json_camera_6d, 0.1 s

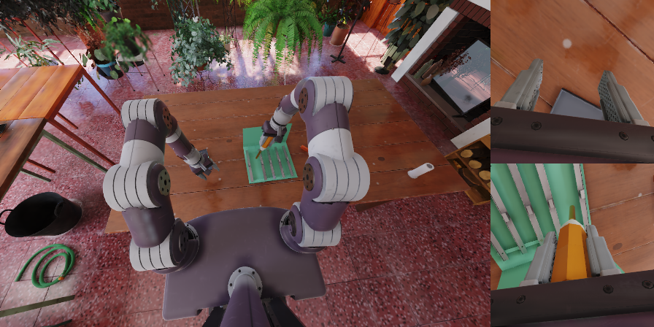R 99 -98 790, -28 52 81, -95 -5 -30, 35. L -179 48 849, 28 45 85, -80 59 -5, 70. Base. Camera 1584, 0 -50 -87
{"right": {"position": [0.099, -0.098, 0.790], "rotation": [0.119, 0.856, -0.503, -0.952, -0.045, -0.301], "gripper": 0.035}, "left": {"position": [-0.179, 0.048, 0.849], "rotation": [0.524, 0.666, -0.532, -0.803, 0.594, -0.048], "gripper": 0.070}, "base": [0.000, 0.000, 0.000]}

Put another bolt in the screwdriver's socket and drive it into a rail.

{"right": {"position": [0.141, -0.134, 0.813], "rotation": [0.113, 0.862, -0.495, -0.985, 0.033, -0.167], "gripper": 0.025}, "left": {"position": [-0.189, 0.039, 0.854], "rotation": [0.189, 0.845, -0.501, -0.958, 0.272, 0.096], "gripper": 0.070}, "base": [0.000, 0.000, 0.000]}
